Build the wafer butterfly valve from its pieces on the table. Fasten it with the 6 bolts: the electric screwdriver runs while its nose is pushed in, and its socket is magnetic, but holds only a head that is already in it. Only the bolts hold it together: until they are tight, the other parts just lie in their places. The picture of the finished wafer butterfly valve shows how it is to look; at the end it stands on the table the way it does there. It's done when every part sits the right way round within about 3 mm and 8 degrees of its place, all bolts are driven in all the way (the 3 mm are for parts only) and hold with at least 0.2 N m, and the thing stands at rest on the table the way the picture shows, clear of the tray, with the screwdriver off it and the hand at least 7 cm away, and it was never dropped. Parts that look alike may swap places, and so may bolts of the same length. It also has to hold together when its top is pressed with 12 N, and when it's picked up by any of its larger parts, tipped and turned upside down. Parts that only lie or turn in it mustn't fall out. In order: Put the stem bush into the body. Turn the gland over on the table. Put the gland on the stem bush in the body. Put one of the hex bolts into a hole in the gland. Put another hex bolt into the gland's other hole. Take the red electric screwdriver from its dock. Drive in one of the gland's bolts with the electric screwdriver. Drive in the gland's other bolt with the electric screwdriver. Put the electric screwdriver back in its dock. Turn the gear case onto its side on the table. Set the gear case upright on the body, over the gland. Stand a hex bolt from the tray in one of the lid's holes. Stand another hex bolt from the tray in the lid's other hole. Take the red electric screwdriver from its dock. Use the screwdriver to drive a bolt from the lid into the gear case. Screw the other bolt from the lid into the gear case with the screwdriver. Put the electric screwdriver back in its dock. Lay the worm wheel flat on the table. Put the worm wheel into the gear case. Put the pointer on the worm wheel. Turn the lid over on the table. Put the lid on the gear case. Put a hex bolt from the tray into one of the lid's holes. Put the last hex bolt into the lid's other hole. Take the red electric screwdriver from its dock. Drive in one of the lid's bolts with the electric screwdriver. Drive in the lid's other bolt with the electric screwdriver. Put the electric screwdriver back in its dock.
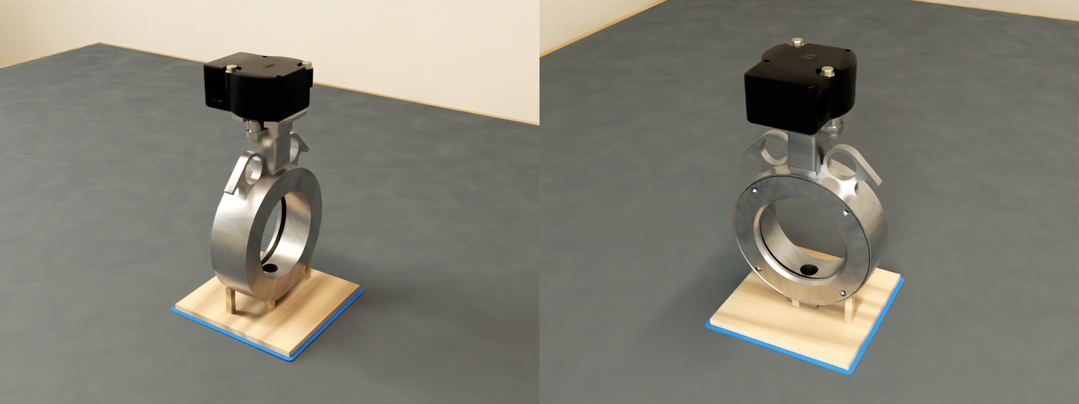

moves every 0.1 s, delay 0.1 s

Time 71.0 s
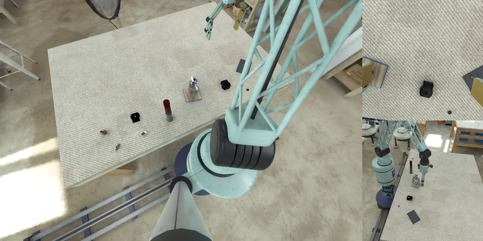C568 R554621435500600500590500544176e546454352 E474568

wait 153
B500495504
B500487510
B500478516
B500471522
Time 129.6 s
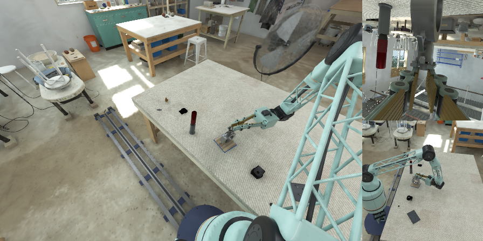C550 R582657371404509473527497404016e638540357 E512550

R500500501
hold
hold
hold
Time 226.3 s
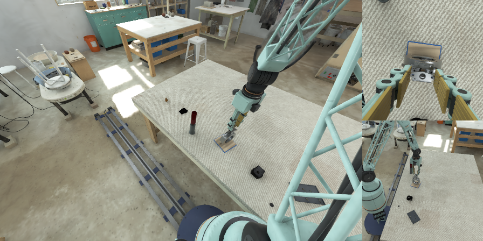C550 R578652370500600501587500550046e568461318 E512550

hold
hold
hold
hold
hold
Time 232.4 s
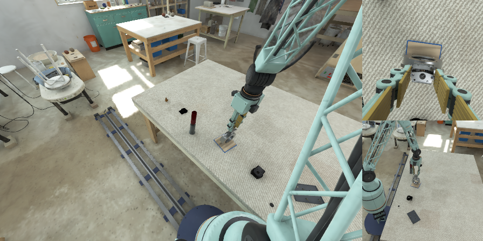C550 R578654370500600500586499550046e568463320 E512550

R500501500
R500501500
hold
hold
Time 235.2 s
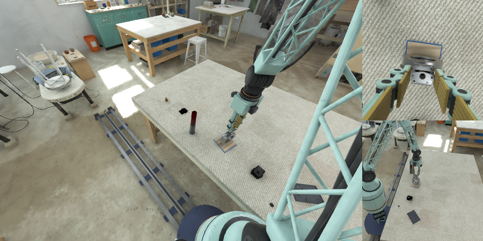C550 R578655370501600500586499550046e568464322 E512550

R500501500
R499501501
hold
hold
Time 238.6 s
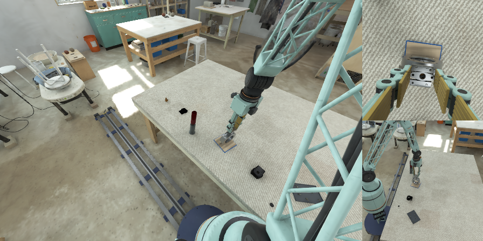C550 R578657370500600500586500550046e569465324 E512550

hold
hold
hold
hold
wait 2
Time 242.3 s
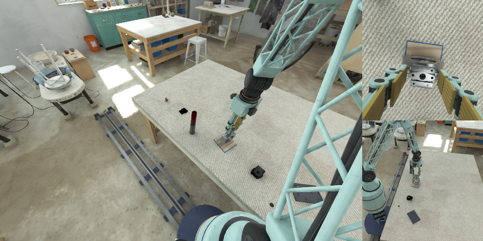C550 R578658370500600500586500550061e569466325 E512550

hold
R500497500
R499491500
R499486500
R500483500
R501485500
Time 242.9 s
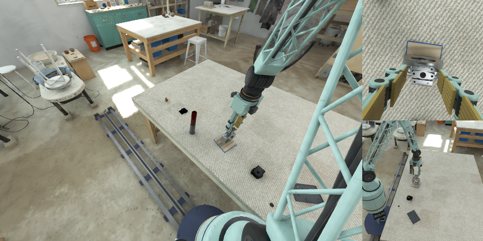C550 R577655370500600500586500550061e568463321 E512550

R500489500
R500494501
R500498501
hold
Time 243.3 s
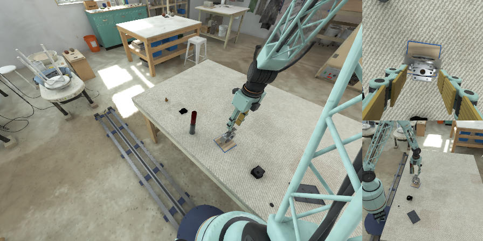C550 R578650370500600501586500550061e567460317 E512550

hold
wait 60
R504496499
R509492498
R520491495499500500500
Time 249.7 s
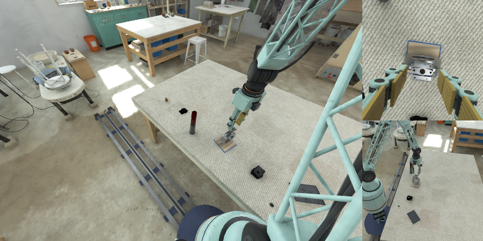C550 R578649370500600500586500550061e567460316 E512550

R532493493497500500503
R541495490493501499503
R546495487490502498496
R548496485488502497500
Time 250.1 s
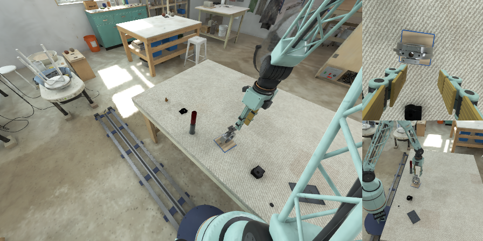C550 R591646367500600496587502550064e574460314 E512550

R549497483486501496490
R547498482485501495500
R546499480485502494500
R544499477485502493500
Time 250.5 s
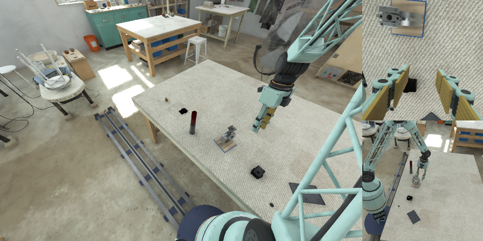C550 R612644359501598478588510547054e585464317 E512550

R542499476484501493496
R541500474484500492500
R540502473485500492497
R539505471485500492500
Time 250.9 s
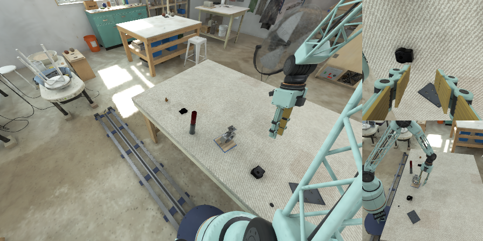C550 R630643349506591458590513542050e595471323 E512550

R538508471485500492500
R537510470485499491500
R535511468485499491495
R533512467486498491500
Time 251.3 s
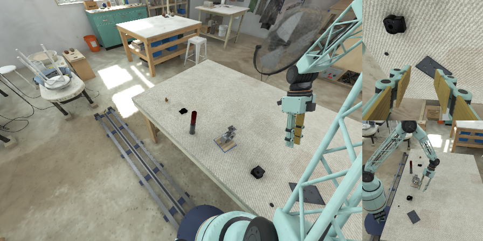C550 R647646336513580441592513538047e605480330 E512550

R533512466486498490497
R531512465486498490500
R531514464487497491500
R529515464488496491500
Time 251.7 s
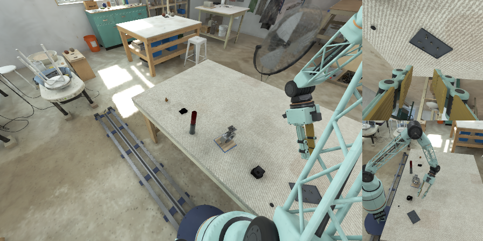C550 R661651321521565427593511536040e615492337 E512550

R526515465489496491497
R520516470490496491500
R515517475492496493500
R511524480493496493500
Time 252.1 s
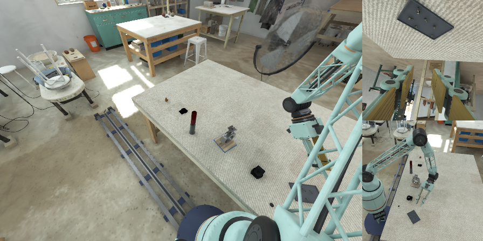C550 R673658306529551419593506537037e626504342 E512550

R509533484493496493497
R506541490493497494507
R504546493494497495500
R502544495497497496500
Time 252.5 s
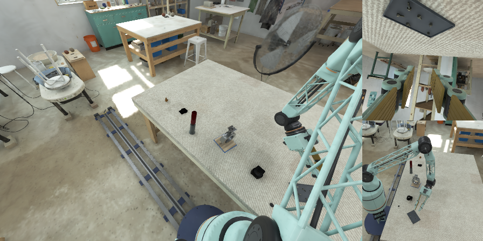C550 R677671299536539415592502540034e633523351 E512550

R500538497499497498500
R499527499
R500518500501499500500
R499509499
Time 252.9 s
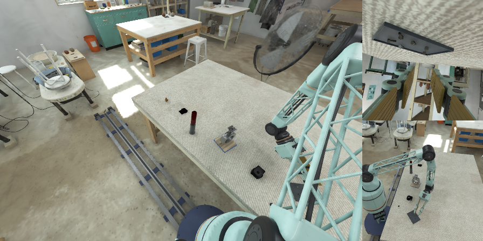C550 R677688297539533414591501542034e637542359 E512550

hold
R500500500
hold
hold
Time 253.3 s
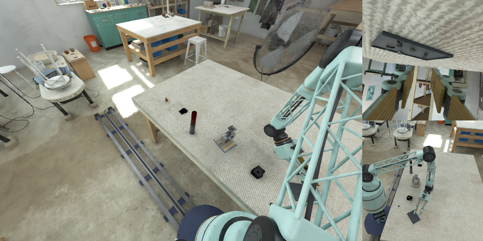C550 R677690297540534415591500542034e637544360 E512550

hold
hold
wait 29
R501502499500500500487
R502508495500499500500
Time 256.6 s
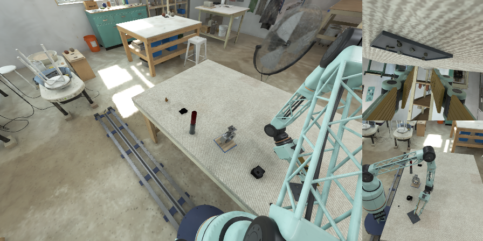C550 R677690297540534415591500542034e637544359 E512550

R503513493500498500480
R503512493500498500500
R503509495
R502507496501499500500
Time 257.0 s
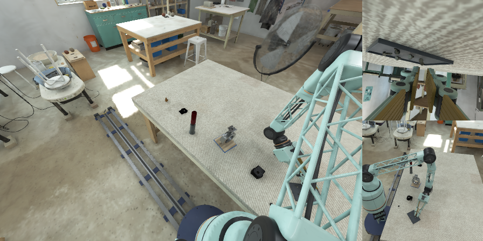C550 R678694295541534415590500544014e639548360 E512550

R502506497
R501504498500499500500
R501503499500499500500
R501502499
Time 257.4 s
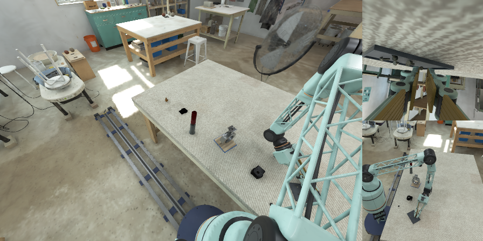C550 R679697293542534416589500545014e641550360 E512550

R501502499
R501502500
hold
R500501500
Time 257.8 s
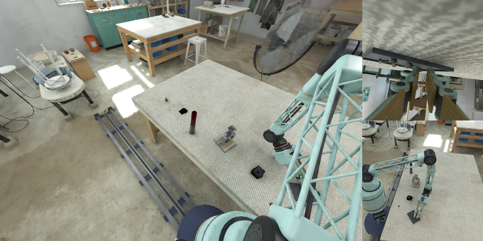C550 R680698293543534416589500545014e641551360 E512550

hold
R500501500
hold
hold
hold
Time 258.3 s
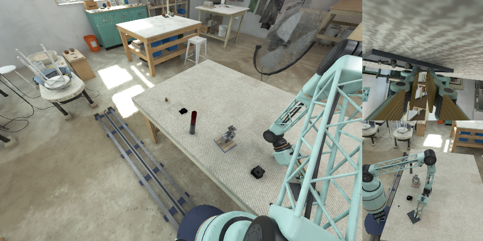C550 R680698293543534416589500545014e641551360 E512550

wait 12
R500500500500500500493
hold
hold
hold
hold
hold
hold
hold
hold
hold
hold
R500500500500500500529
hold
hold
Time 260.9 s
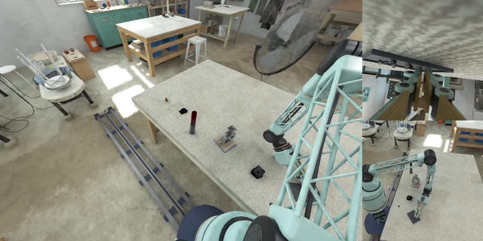C550 R680698293543534416589500545005e641551360 E512550

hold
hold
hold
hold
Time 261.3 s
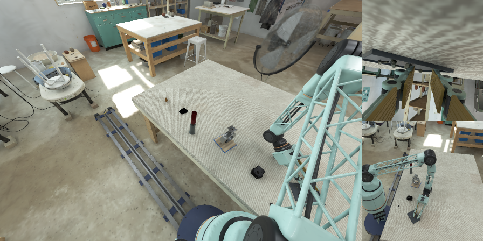C550 R680698293543534416589500545034e641551360 E512550

hold
R500499500
R498495503
R497489507
R495483511
R495481511
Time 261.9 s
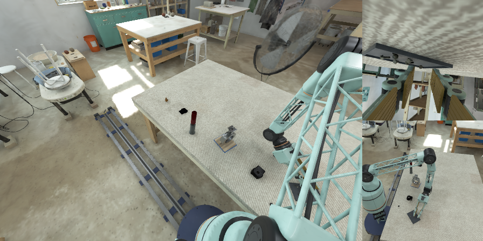C550 R679695295543534416589500546034e640549360 E512550

R495485509
R497490506
R498495503
hold
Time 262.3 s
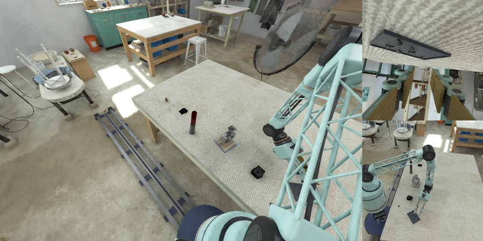C550 R677689299543535417589500546034e635542360 E512550

hold
hold
hold
hold
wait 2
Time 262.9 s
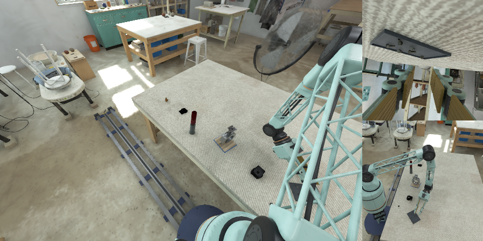C550 R677689299543534416589500545034e635542360 E512550

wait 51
R497497501500498500500
R492494501500496500500
R484493502500492500500
R479496504500486501500
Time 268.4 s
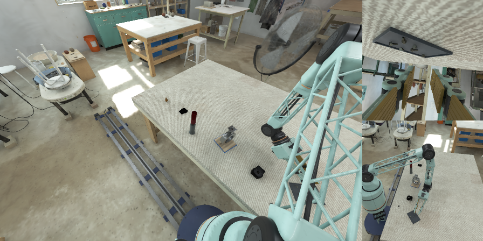C550 R674687299546534418587500549034e633541361 E512550

R478500504500485501500
R482504502500489500500
R490507499500494500500
R498508497
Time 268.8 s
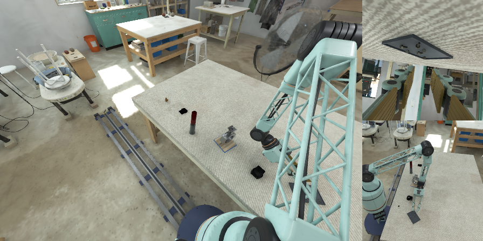C550 R666687300561535428576500565034e620541369 E512550

R502506497
R501503499
hold
hold
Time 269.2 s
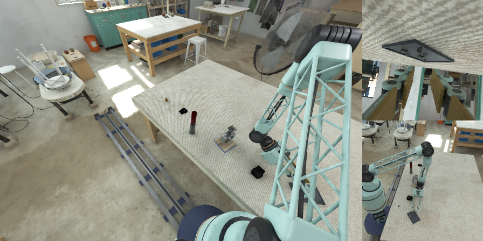C550 R666690299562535429575500566034e620544370 E512550

hold
hold
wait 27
R502503498500500500487
R504509495
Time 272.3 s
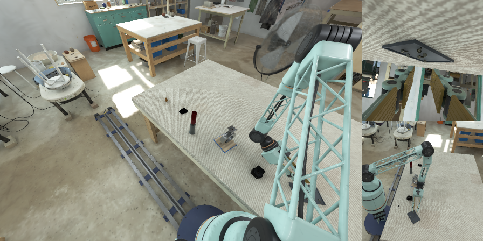C550 R666690299562535429575500566034e620543370 E512550

R506513493500499500480
R506512494500498500500
R504509494500498500500
R503507496
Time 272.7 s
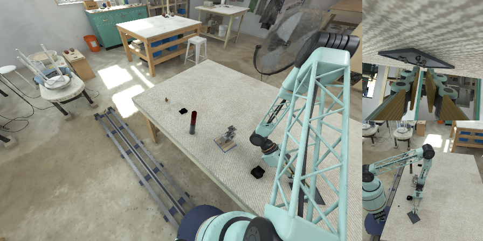C550 R668695296562534430574501567014e623548370 E512550

R502505497500499500500
R502504498
R501503498500499500500
R501502499
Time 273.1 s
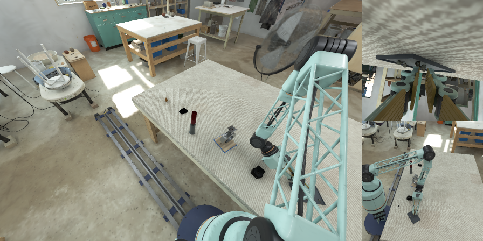C550 R669697295563534431574501568014e625552370 E512550

R501502499
hold
hold
R500501500
hold
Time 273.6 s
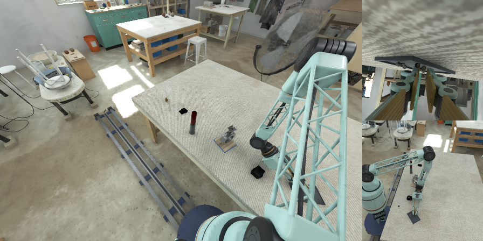C550 R670698295564534431573501568014e626553370 E512550

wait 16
R500500500500500500493
hold
hold
hold
hold
hold
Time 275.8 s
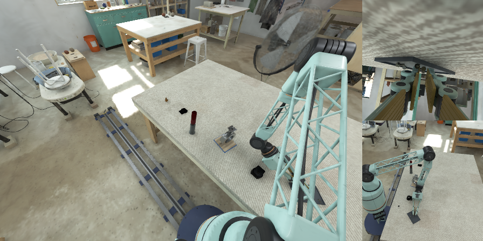C550 R670698295564534431573501568014e626553370 E512550

hold
hold
hold
R500500500500500500497
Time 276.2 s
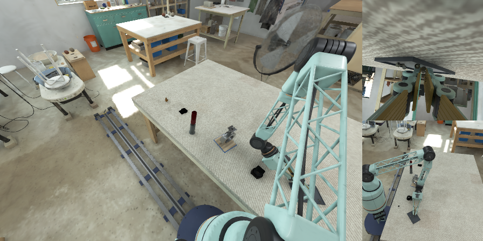C550 R670698295564534431573501568008e626553370 E512550

hold
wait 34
R499497500
R498490502
R493484509500500501500
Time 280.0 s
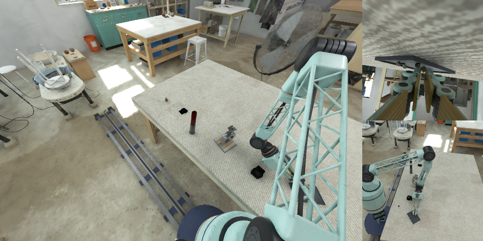C550 R669697295564534431573501568008e625552370 E512550

R487481519499501503500
R482480528497502506500
R479481533495502510500
R478482534494503514500
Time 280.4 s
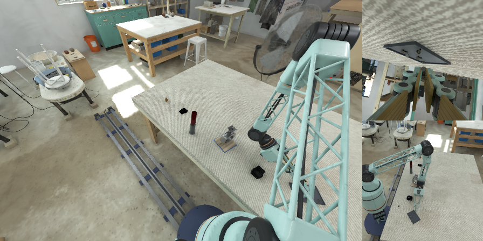C550 R663689304561537430573507567008e617542370 E512550

R479484532494504516500
R481486529496503517500
R481487527497502518500
R481486526498502519500
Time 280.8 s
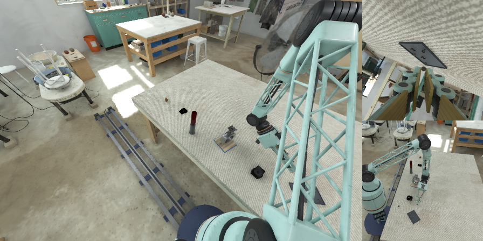C550 R655682316551543425572527564008e608529368 E512550

R480487526499501519500
R479487524500500519500
R479488523501499519500
R479489522503499518500
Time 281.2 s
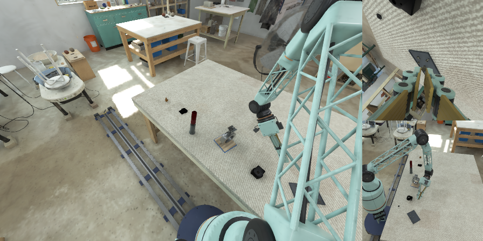C550 R645676329536555425559549564008e603517364 E512550

R478489522504499518500
R477489521504498518500
R477490520505496518500
R476490519507495518500
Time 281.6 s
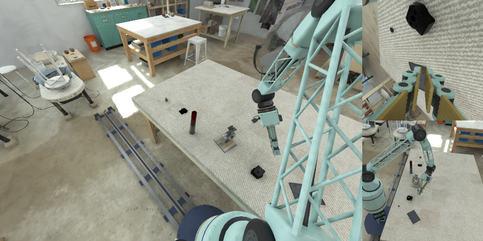C550 R635671338524566429542559569008e600507358 E512550

R475489518507495517500
R475489518508495516500
R474489518509494516500
R474489516509494516500
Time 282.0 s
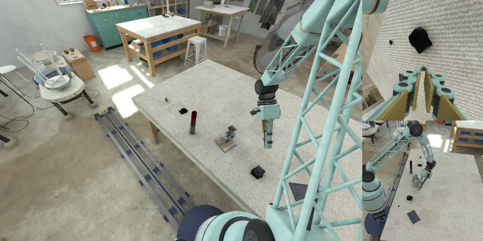C550 R626667345515576437523559577008e595496351 E512550

R473490515510493515500
R474491515510492514500
R474490513511492514500
R474490512511492513500
